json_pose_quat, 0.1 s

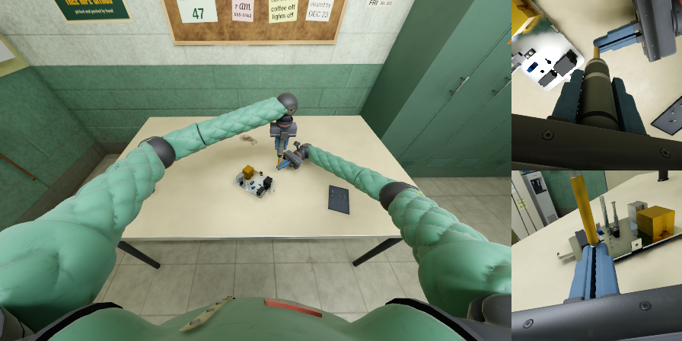R 775 -137 61, -57 82 -5, 82 57 0, 2. L 770 -129 208, 0 0 -100, 0 -100 0, 30. Base. Head -1 47. Camera 146 -4 733, 67 -1 -74, -1 -100 0
{"right": {"position": [0.775, -0.137, 0.061], "rotation": [0.611, -0.334, -0.642, -0.320], "gripper": 0.002}, "left": {"position": [0.770, -0.129, 0.208], "rotation": [0.002, 1.000, 0.001, 0.001], "gripper": 0.030}, "base": [0.000, 0.000, 0.000], "head": [-0.011, 0.825]}

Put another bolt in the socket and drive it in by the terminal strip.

{"right": {"position": [0.775, -0.137, 0.063], "rotation": [0.611, -0.333, -0.642, -0.321], "gripper": 0.004}, "left": {"position": [0.769, -0.129, 0.204], "rotation": [0.000, 1.000, 0.001, -0.002], "gripper": 0.000}}
